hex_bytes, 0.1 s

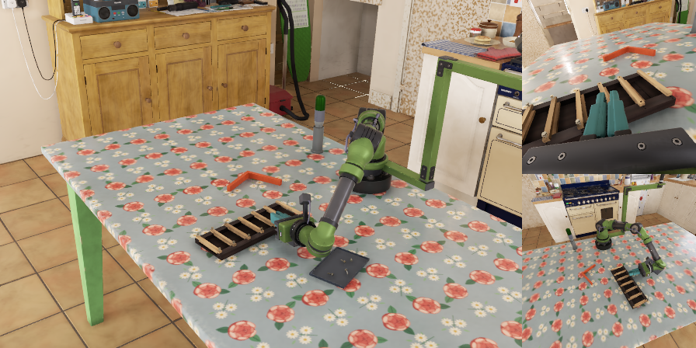R 58 766 1316, -46 20 87, 88 0 47, 6. Camera 814, 1 43 90, 100 -2 0

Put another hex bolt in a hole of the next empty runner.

7F2800802800800800FFA
